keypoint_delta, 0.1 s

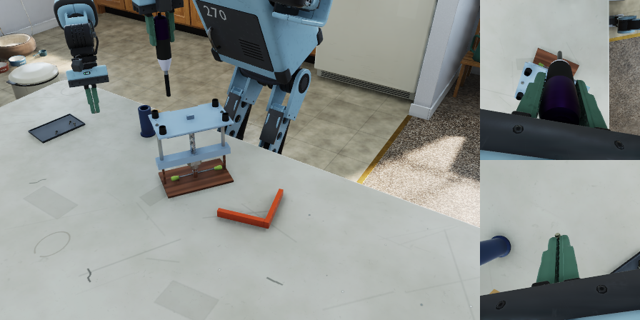R -437 651 1173, 11 94 -33, -95 0 -32, 2. L -197 404 1080, -1 100 1, 85 0 53, 37. Base. Camera 762, -1 58 81, 100 1 0

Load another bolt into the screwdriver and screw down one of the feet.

R533505495524484476535485474 L500501500470501480531501519 B500500500
